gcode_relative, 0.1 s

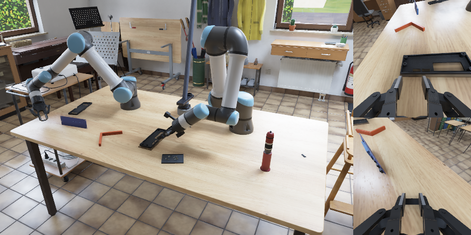R 528 -788 43, 37 67 -64, 88 -48 0, 27. L 455 87 75, 16 -76 -63, -98 -8 -15, 40. Camera 1565 768 819, -79 -42 -44, -46 89 -2

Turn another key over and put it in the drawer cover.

T1 G91 G1 X-0.3 Y2.0 Z7.5 A0.0 B0.0 C0.5 S23.7
T2 G91 G1 X-8.0 Y22.9 Z0.3 A0.0 B0.3 C1.1 S40.5
